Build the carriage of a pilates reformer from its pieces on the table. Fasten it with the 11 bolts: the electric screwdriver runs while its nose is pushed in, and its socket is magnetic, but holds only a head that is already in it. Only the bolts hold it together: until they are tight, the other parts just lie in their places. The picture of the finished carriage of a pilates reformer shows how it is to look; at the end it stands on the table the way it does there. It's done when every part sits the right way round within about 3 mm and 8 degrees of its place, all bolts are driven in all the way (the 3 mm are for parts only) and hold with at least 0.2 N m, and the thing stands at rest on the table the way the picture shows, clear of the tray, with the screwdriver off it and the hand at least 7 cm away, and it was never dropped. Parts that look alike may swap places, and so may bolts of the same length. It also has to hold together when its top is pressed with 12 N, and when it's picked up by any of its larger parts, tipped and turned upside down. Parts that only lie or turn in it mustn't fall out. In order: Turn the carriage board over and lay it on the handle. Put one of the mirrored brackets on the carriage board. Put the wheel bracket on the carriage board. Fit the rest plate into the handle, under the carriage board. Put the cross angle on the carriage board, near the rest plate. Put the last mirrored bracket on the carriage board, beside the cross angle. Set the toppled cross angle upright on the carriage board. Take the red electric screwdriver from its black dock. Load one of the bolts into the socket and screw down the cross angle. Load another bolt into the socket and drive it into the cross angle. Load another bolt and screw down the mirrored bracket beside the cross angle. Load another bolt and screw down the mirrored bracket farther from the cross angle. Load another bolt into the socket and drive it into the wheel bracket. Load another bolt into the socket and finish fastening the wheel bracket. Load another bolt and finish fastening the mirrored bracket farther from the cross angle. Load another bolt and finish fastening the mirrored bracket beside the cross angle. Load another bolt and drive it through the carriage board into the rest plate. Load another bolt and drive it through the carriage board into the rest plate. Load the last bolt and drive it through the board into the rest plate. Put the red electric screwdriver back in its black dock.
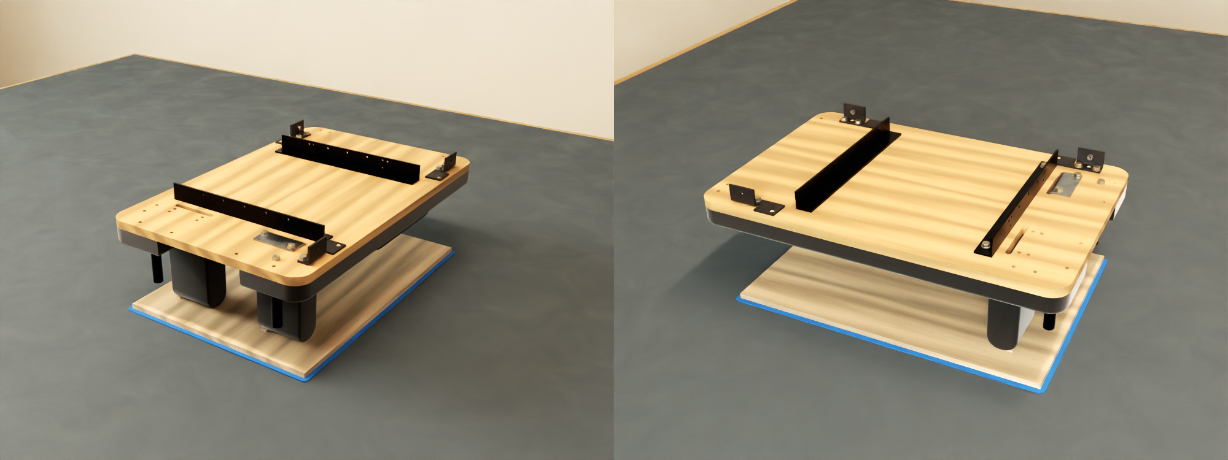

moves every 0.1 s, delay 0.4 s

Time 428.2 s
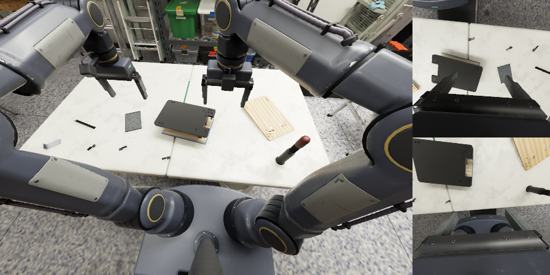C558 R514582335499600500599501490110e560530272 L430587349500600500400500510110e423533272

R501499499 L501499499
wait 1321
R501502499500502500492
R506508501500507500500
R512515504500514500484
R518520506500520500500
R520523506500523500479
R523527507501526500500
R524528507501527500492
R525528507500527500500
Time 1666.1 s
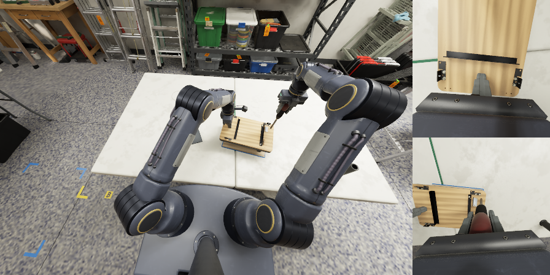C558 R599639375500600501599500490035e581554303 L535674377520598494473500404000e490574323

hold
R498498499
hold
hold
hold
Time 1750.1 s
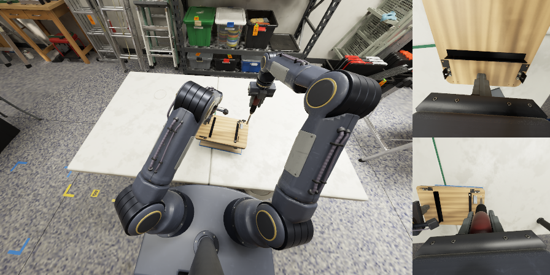C558 R564632376500600501599500490034e569550301 L498673378480598506473501404000e493567314

hold
hold
hold
hold
hold
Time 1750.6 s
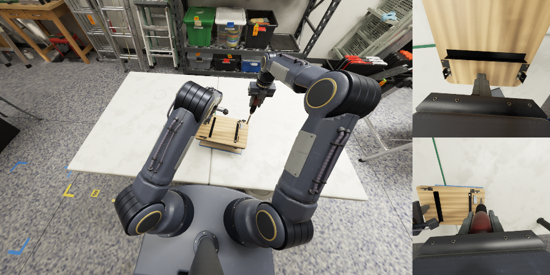C558 R564632376500600501599500490034e569550301 L498673378480598506473501404000e493567314

hold
hold
hold
hold
hold
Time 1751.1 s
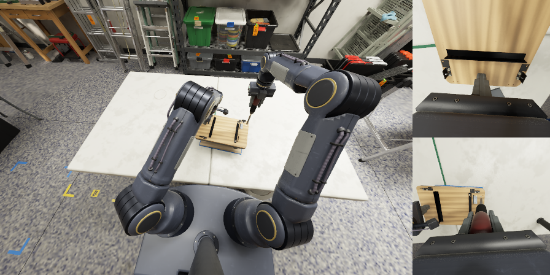C558 R564632376500600501599500490034e569550301 L498673378480598506473501404000e493567314

hold
hold
hold
hold
hold
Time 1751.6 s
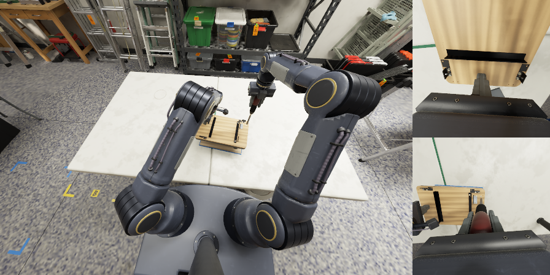C558 R564632376500600501599500490034e569550301 L498673378480598506473501404000e493567314

hold
hold
hold
hold
hold
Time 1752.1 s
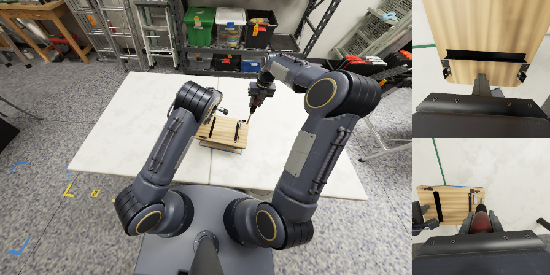C558 R564632376500600501599500490034e569550301 L498673378480598506473501404000e493567314

hold
hold
hold
hold
hold
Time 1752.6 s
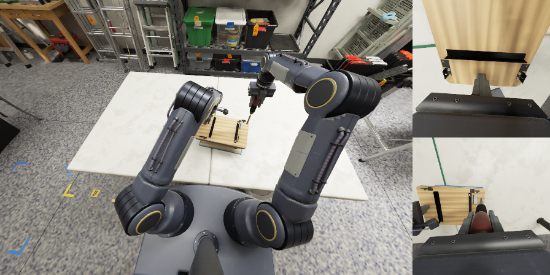C558 R564632376500600501599500490034e569550301 L498673378480598506473501404000e493567314

hold
hold
hold
hold
hold
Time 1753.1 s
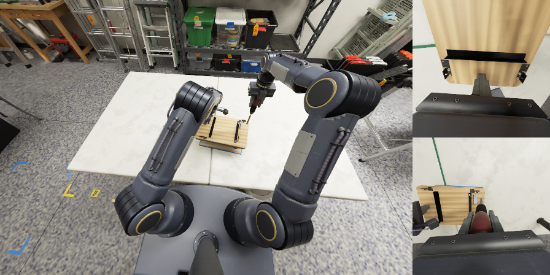C558 R564632376500600501599500490034e569550301 L498673378480598506473501404000e493567314

hold
hold
hold
hold
hold
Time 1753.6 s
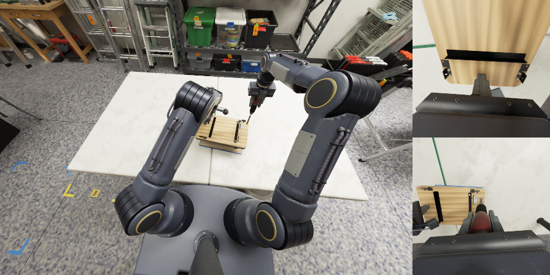C558 R564632376500600501599500490034e569550301 L498673378480598506473501404000e493567314

hold
hold
hold
hold
hold
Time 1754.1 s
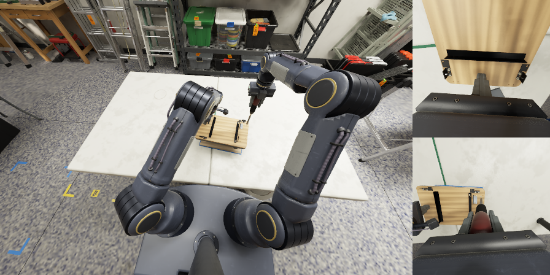C558 R564632376500600501599500490034e569550301 L498673378480598506473501404000e493567314

hold
hold
hold
hold
hold
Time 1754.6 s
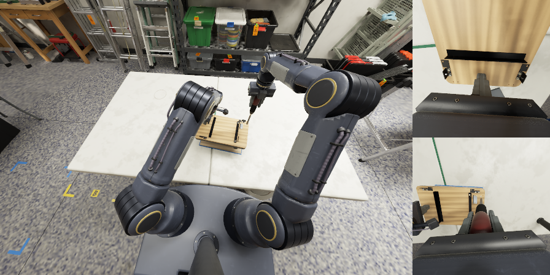C558 R564632376500600501599500490034e569550301 L498673378480598506473501404000e493567314

hold
hold
hold
hold
hold
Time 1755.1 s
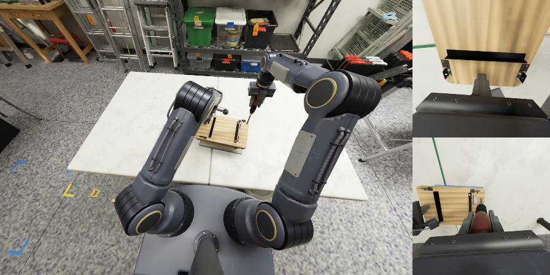C558 R564632376500600501599500490034e569550301 L498673378480598506473501404000e493567314

hold
hold
hold
hold
hold
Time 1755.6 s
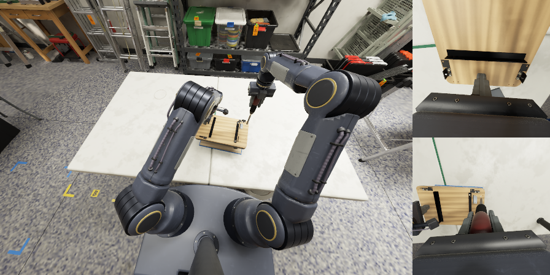C558 R564632376500600501599500490034e569550301 L498673378480598506473501404000e493567314

hold
hold
hold
hold
hold
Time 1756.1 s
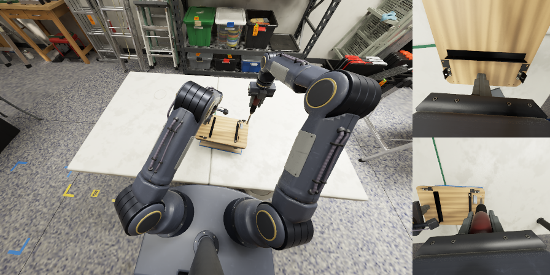C558 R564632376500600501599500490034e569550301 L498673378480598506473501404000e493567314

hold
hold
hold
hold
hold
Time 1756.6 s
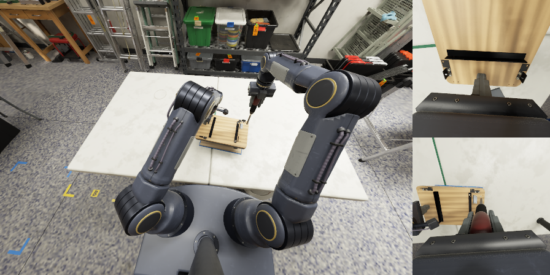C558 R564632376500600501599500490034e569550301 L498673378480598506473501404000e493567314

hold
hold
hold
hold
hold
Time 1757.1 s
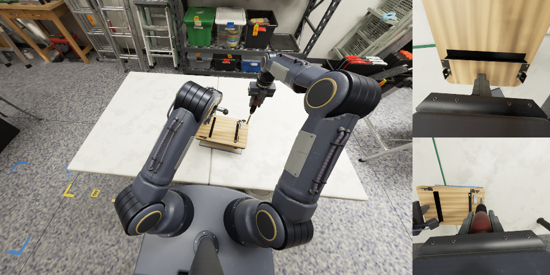C558 R564632376500600501599500490034e569550301 L498673378480598506473501404000e493567314

hold
hold
hold
hold
hold
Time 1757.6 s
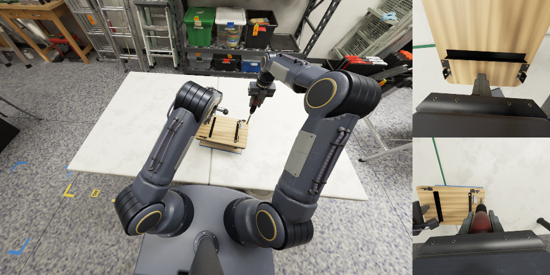C558 R564632376500600501599500490034e569550301 L498673378480598506473501404000e493567314

hold
hold
hold
hold
hold
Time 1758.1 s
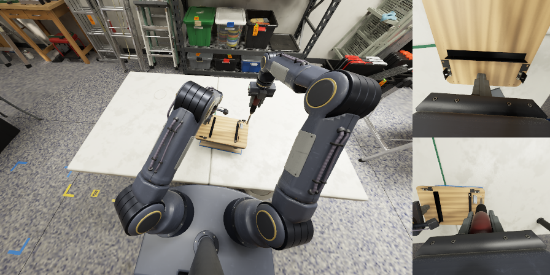C558 R564632376500600501599500490034e569550301 L498673378480598506473501404000e493567314

hold
hold
hold
hold
hold
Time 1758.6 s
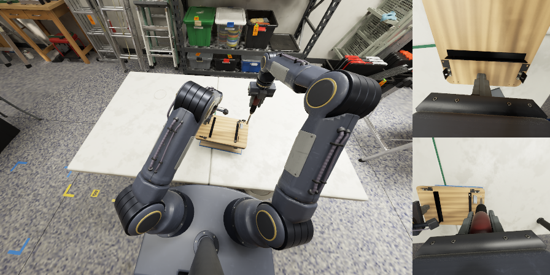C558 R564632376500600501599500490034e569550301 L498673378480598506473501404000e493567314

hold
hold
hold
hold
hold
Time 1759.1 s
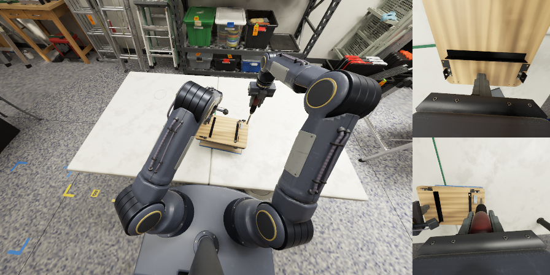C558 R564632376500600501599500490034e569550301 L498673378480598506473501404000e493567314

hold
hold
hold
hold
hold
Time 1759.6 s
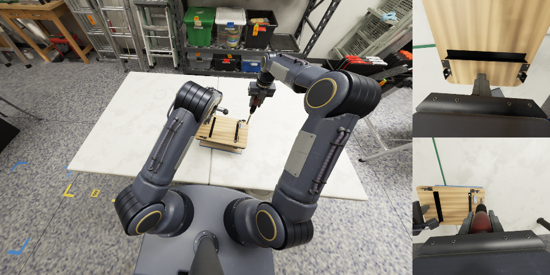C558 R564632376500600501599500490034e569550301 L498673378480598506473501404000e493567314

hold
hold
hold
hold
hold
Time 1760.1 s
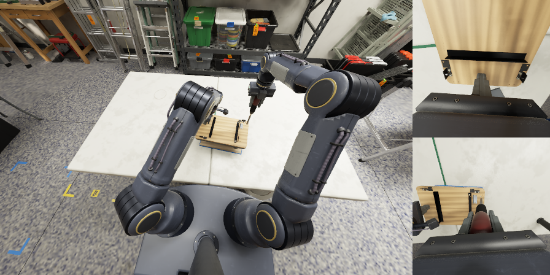C558 R564632376500600501599500490034e569550301 L498673378480598506473501404000e493567314

hold
hold
hold
hold
hold
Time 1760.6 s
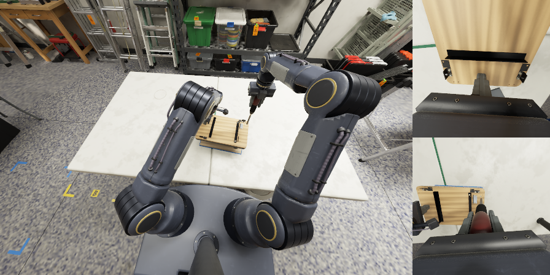C558 R564632376500600501599500490034e569550301 L498673378480598506473501404000e493567314

hold
hold
hold
hold
hold
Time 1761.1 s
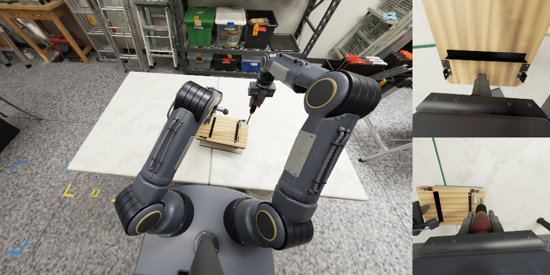C558 R564632376500600501599500490034e569550301 L498673378480598506473501404000e493567314

hold
hold
hold
hold
hold
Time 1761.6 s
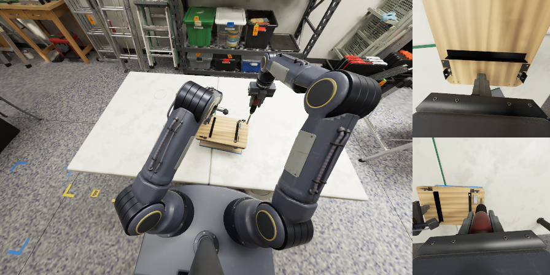C558 R564632376500600501599500490034e569550301 L498673378480598506473501404000e493567314

hold
hold
hold
hold
hold
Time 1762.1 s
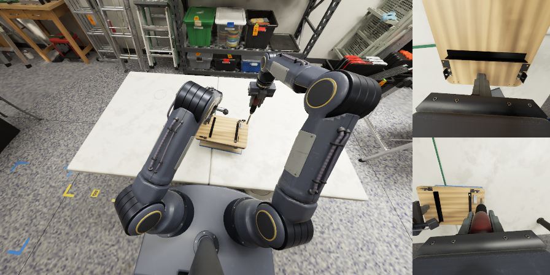C558 R564632376500600501599500490034e569550301 L498673378480598506473501404000e493567314

hold
hold
hold
hold
hold
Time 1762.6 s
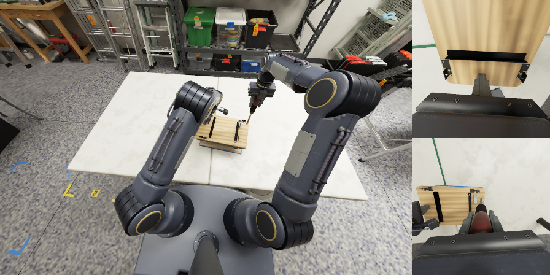C558 R564632376500600501599500490034e569550301 L498673378480598506473501404000e493567314

hold
hold
hold
hold
hold
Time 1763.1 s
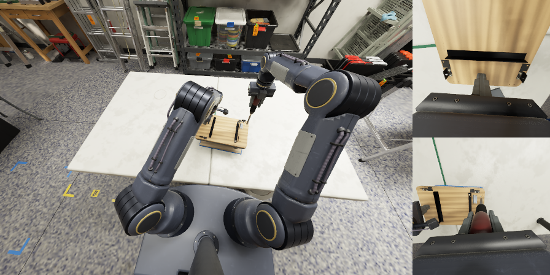C558 R564632376500600501599500490034e569550301 L498673378480598506473501404000e493567314

hold
hold
hold
hold
hold
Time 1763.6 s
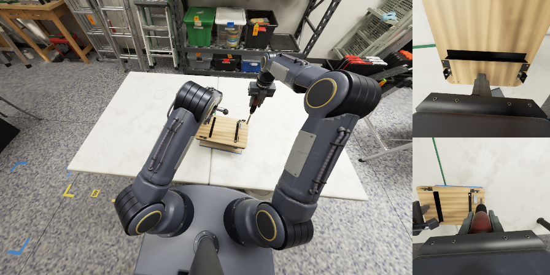C558 R564632376500600501599500490034e569550301 L498673378480598506473501404000e493567314

hold
hold
hold
hold
hold
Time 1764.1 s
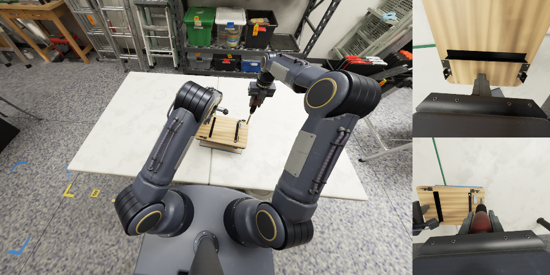C558 R564632376500600501599500490034e569550301 L498673378480598506473501404000e493567314

hold
hold
hold
hold
hold
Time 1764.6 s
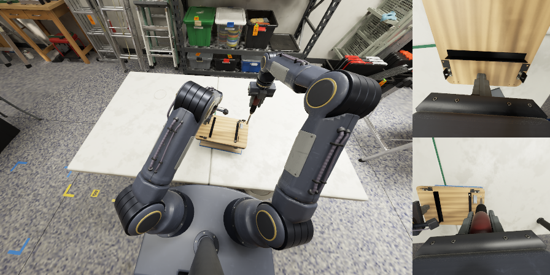C558 R564632376500600501599500490034e569550301 L498673378480598506473501404000e493567314

hold
hold
hold
hold
hold
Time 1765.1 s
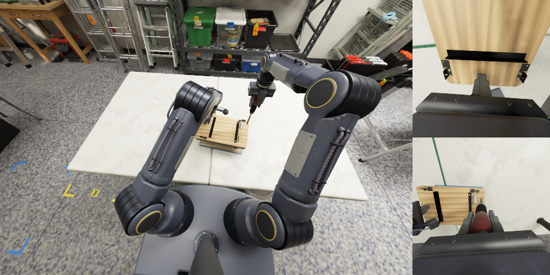C558 R564632376500600501599500490034e569550301 L498673378480598506473501404000e493567314

hold
hold
hold
hold
hold
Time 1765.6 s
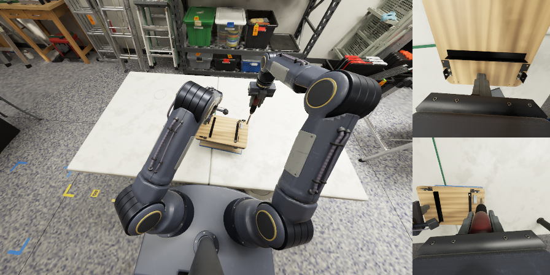C558 R564632376500600501599500490034e569550301 L498673378480598506473501404000e493567314

hold
hold
hold
hold
hold
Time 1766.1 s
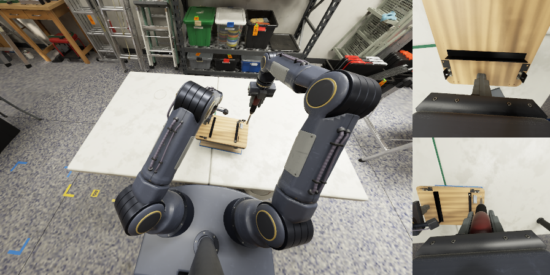C558 R564632376500600501599500490034e569550301 L498673378480598506473501404000e493567314

hold
hold
hold
hold
hold
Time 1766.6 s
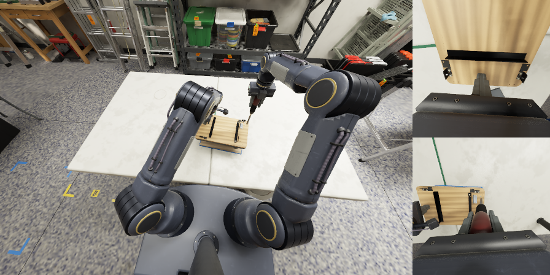C558 R564632376500600501599500490034e569550301 L498673378480598506473501404000e493567314

hold
hold
hold
hold
hold
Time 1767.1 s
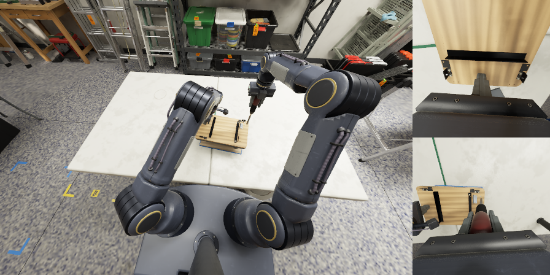C558 R564632376500600501599500490034e569550301 L498673378480598506473501404000e493567314

hold
hold
hold
hold
hold
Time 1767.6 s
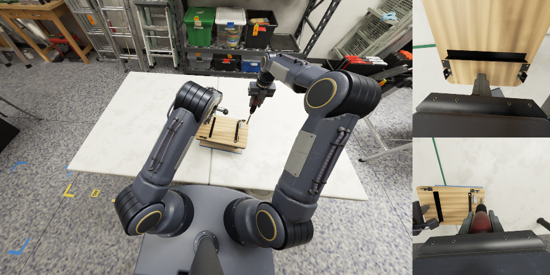C558 R564632376500600501599500490034e569550301 L498673378480598506473501404000e493567314

hold
hold
hold
hold
hold
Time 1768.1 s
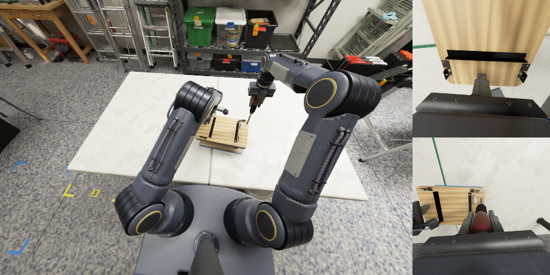C558 R564632376500600501599500490034e569550301 L498673378480598506473501404000e493567314

hold
hold
hold
hold
hold
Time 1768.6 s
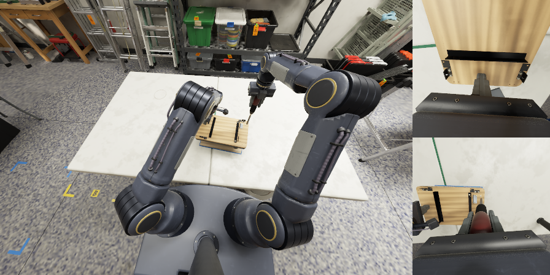C558 R564632376500600501599500490034e569550301 L498673378480598506473501404000e493567314

hold
hold
hold
hold
hold
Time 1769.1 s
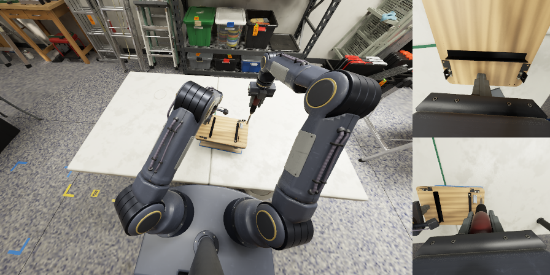C558 R564632376500600501599500490034e569550301 L498673378480598506473501404000e493567314

hold
hold
hold
hold
hold
